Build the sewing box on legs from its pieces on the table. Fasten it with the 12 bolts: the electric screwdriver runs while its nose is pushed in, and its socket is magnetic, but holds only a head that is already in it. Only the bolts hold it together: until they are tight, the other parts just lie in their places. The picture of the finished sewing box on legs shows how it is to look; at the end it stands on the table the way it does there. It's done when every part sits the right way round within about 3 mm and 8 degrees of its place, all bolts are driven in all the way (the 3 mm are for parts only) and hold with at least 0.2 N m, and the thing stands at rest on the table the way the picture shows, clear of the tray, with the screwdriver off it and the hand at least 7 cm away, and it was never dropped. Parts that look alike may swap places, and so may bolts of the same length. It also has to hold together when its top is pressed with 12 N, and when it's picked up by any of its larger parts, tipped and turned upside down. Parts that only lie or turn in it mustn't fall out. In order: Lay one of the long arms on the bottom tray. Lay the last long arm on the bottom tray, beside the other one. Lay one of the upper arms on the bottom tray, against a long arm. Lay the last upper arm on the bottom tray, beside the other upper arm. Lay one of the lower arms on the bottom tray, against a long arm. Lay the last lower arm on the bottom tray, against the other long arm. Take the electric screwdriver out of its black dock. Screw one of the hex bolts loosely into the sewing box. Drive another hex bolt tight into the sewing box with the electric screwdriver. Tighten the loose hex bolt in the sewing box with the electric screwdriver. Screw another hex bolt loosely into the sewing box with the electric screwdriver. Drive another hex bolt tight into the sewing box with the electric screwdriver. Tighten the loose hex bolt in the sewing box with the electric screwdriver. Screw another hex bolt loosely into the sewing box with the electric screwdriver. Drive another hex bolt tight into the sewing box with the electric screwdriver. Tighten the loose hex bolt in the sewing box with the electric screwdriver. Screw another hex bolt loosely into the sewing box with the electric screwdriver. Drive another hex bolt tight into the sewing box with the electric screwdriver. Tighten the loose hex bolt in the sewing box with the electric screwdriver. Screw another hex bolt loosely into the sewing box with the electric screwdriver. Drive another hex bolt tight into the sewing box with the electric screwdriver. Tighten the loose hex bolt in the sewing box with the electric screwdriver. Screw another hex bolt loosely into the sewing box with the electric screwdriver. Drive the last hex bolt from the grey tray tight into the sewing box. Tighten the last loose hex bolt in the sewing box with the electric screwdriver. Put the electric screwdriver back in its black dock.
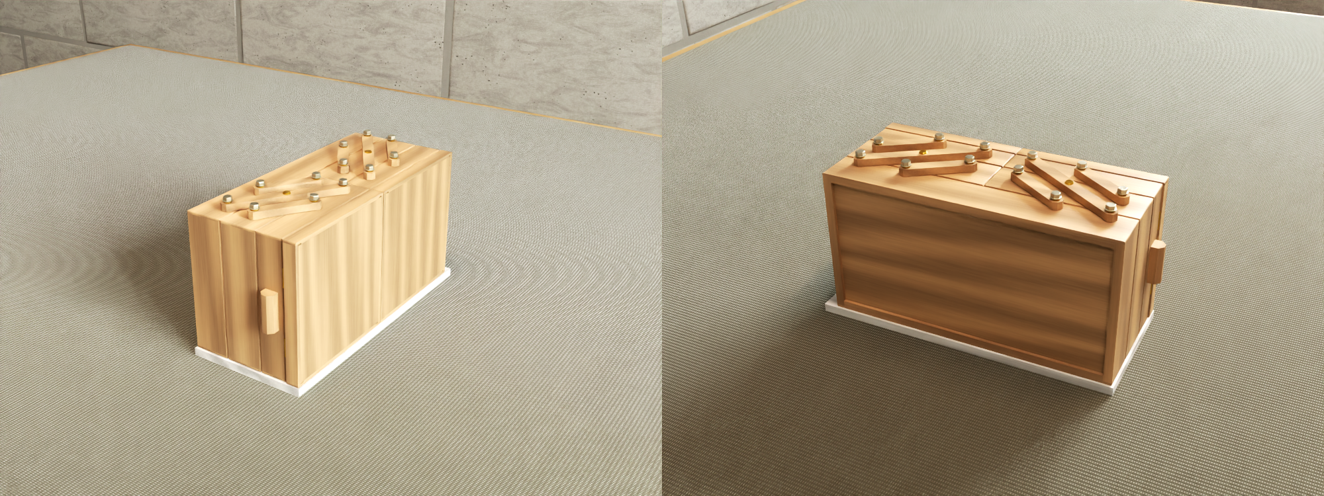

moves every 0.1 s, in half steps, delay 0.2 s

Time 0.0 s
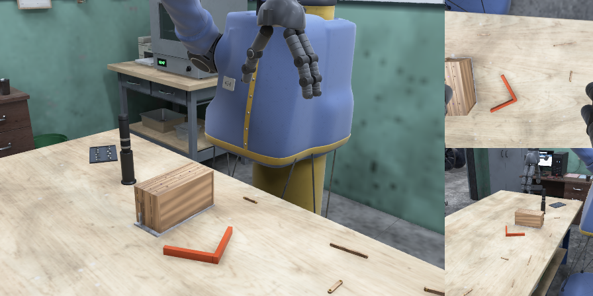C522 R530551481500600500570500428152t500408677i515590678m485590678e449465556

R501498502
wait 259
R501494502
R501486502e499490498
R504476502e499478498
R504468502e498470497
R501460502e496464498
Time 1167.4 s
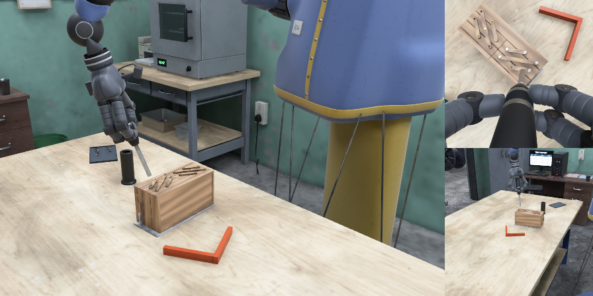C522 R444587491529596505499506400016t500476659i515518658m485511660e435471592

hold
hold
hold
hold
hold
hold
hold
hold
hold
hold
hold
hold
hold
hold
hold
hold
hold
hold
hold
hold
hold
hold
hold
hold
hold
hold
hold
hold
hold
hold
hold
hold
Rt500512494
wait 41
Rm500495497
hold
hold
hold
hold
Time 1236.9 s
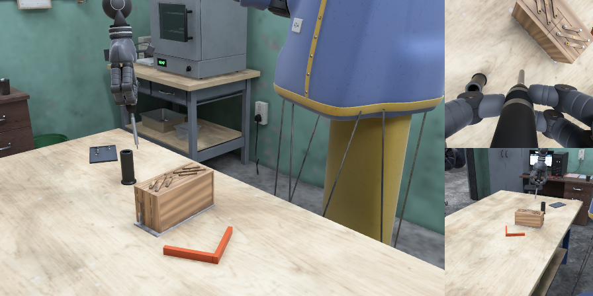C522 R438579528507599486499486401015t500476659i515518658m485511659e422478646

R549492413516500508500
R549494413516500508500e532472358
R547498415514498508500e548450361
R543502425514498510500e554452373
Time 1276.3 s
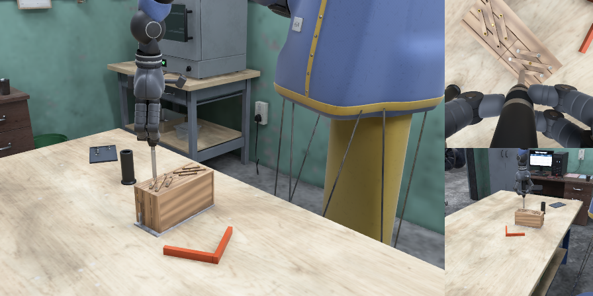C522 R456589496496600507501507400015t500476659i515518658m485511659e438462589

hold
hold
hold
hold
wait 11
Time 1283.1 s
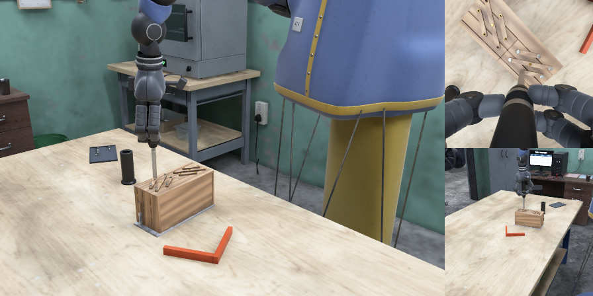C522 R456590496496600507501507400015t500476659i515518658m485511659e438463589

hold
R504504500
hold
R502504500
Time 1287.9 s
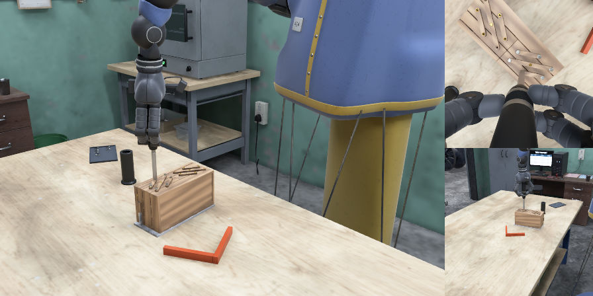C522 R456592496496600507501507400015t500476658i515518658m485511659e438463588

hold
hold
hold
hold
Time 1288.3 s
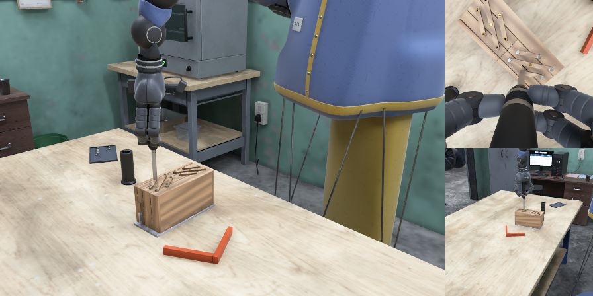C522 R456592496496600507501507400015t500476658i515518658m485511659e438463588

hold
hold
hold
hold
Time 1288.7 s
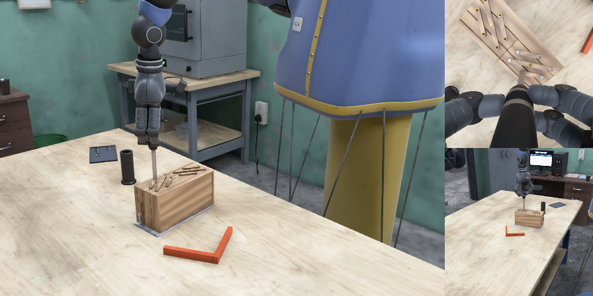C522 R456592496496600507501507400015t500476658i515518658m485511659e438463588

hold
hold
hold
hold
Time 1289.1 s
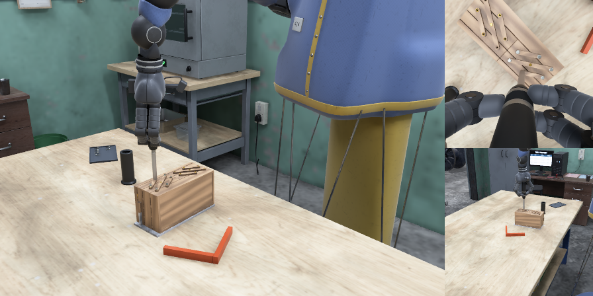C522 R456592496496600507501507400015t500476658i515518658m485511659e438463588

hold
hold
hold
hold
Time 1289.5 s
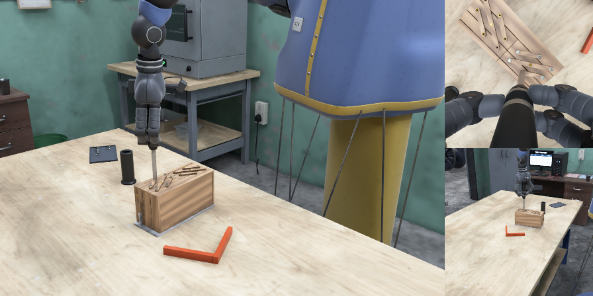C522 R456592496496600507501507400015t500476658i515518658m485511659e438463588

hold
hold
hold
hold
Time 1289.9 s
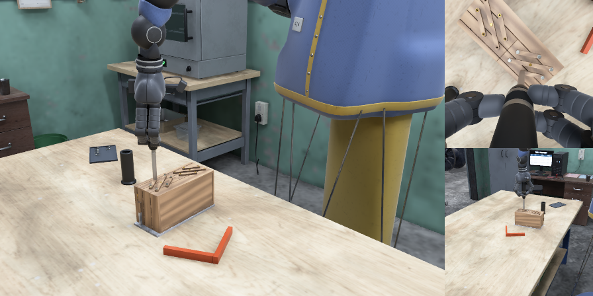C522 R456592496496600507501507400015t500476658i515518658m485511659e438463588

hold
hold
hold
hold
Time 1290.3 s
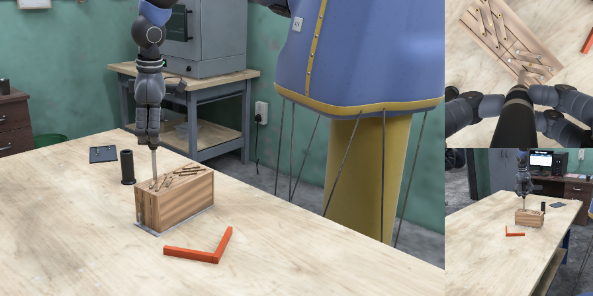C522 R456592496496600507501507400015t500476658i515518658m485511659e438463588

Rt500512494
hold
Rm500497499
hold
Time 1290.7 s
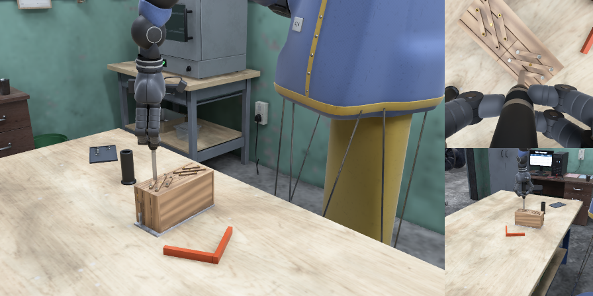C522 R456592496496600507501507400015t500476658i515518658m485511659e438463588

hold
hold
hold
hold
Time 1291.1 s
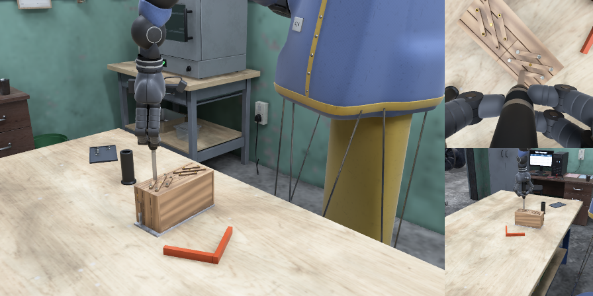C522 R456592496496600507501507400015t500476658i515518658m485511659e438463588

hold
hold
hold
hold
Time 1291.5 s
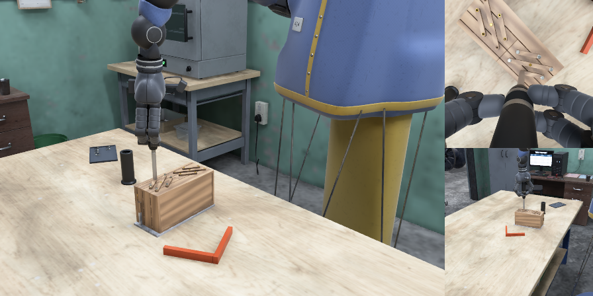C522 R456592496496600507501507400015t500476658i515518658m485511659e438463588

hold
hold
hold
hold
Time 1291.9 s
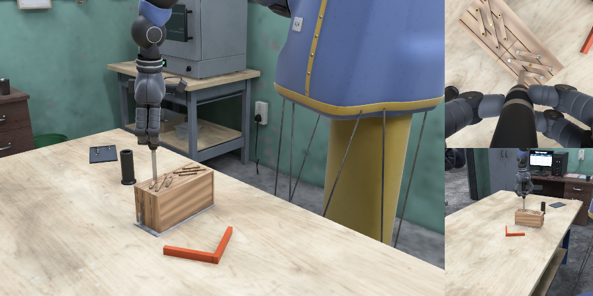C522 R456592496496600507501507400015t500476658i515518658m485511659e438463588

hold
hold
hold
hold
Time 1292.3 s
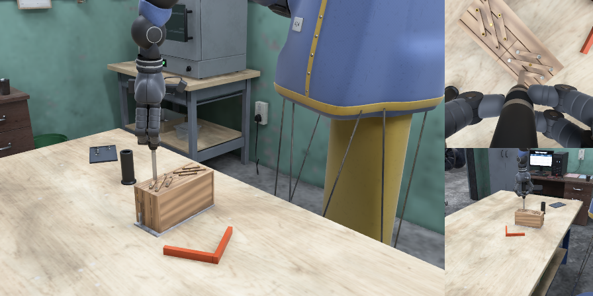C522 R456592496496600507501507400015t500476658i515518658m485511659e438463588

hold
hold
hold
hold
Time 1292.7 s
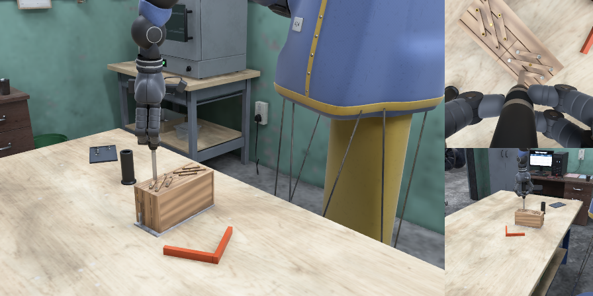C522 R456592496496600507501507400015t500476658i515518658m485511659e438463588

hold
hold
hold
hold
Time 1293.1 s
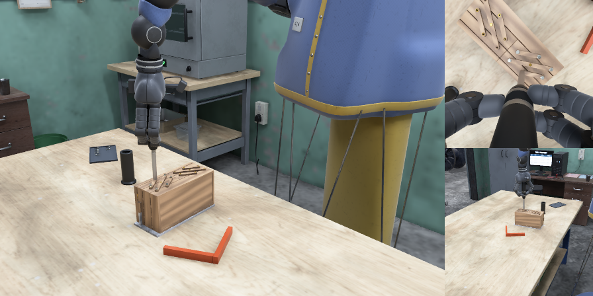C522 R456592496496600507501507400015t500476658i515518658m485511659e438463588

hold
hold
hold
hold
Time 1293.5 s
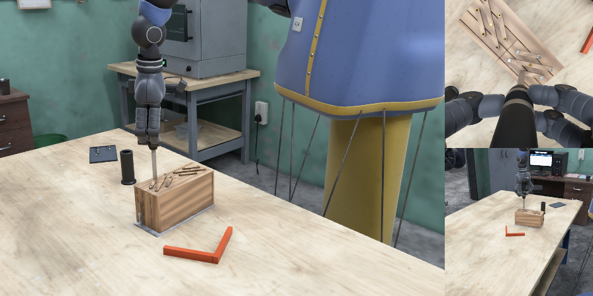C522 R456592496496600507501507400015t500476658i515518658m485511659e438463588

hold
Rm500497500
hold
hold
